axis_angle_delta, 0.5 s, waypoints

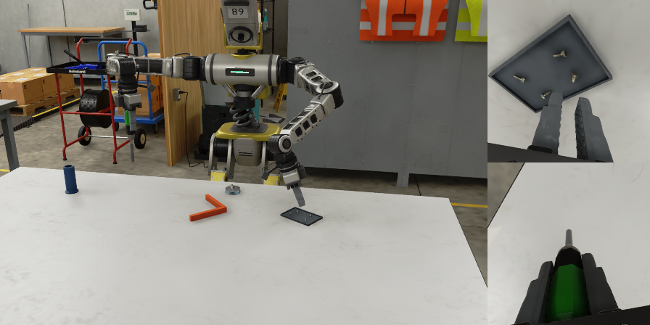R 437 -328 245, 0 -1 -100, 65 76 -1, 27. L 526 294 46, -5 34 -94, -99 -17 0, 15. Base. Camera 2005 431 697, -92 -20 -33, -21 98 -1

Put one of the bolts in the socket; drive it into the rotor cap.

right position: -5.2 19.4 -1.1; rotation: 0.18 -0.07 -0.98 2.5; gripper: 0.0
left position: 0.0 0.0 0.0
base: 0.0 0.0 0.0
